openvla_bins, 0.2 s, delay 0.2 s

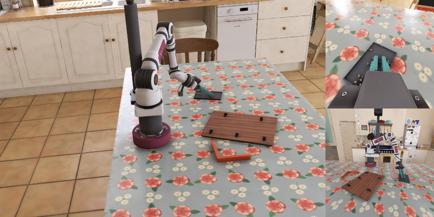R 261 -79 1872, 82 43 38, 18 44 -88, 10. Camera 819, -7 -89 -46

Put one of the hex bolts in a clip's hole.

126 129 127 128 128 128 33
